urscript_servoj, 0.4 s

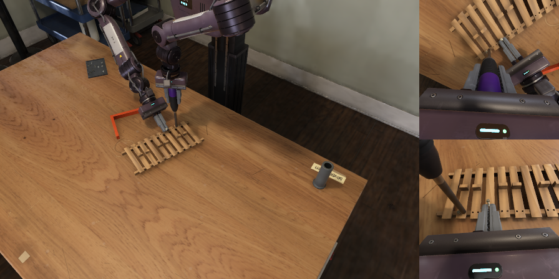R joints 49 40 -104 96 -3 0 -133, 395 43 30, 21 80 -56, 97 -25 0, 2. L joints 106 21 -121 121 -62 0 36, 350 66 166, 0 0 -100, 51 -86 0, 31. Torso joints 777. Base. Camera 994 727 964, -53 -40 -75, -61 79 1
servoj([0.8565, 0.6932, -1.8122, 1.6748, -0.0539, 0.0033, -2.3250]) # right
rq_move(251) # right
servoj([1.8500, 0.3682, -2.1045, 2.1055, -1.0781, 0.0087, 0.6309]) # left
rq_move(183) # left
set_torso([0.777])
set_base([0.000, 0.000, 0.0000])

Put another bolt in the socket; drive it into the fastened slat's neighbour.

servoj([0.8564, 0.6905, -1.8138, 1.6730, -0.0589, -0.0074, -2.3231]) # right
rq_move(255) # right
servoj([1.8729, 0.3805, -2.0823, 2.1217, -1.0945, 0.0365, 0.6387]) # left
rq_move(255) # left
set_base([0.000, 0.000, 0.0003])
